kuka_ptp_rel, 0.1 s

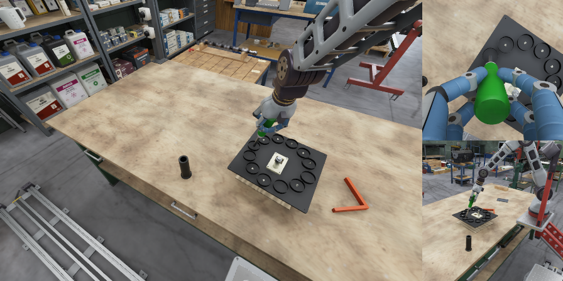R joints -31 23 116 -3 23 95, 727 284 269, 28 14 -95, 49 -87 1, 11, tips 21 -14 144, 18 14 144, -18 4 141, -18 -6 142. Torso joints 475. Base. Head 30 48. Camera 247 229 684, 58 33 -74, 50 -87 0

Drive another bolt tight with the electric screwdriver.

PTP_REL {A1 0.03, A2 0.12, A3 0.03, A4 -0.01, A5 -0.15, A6 -0.02}
GRIP(0.0)
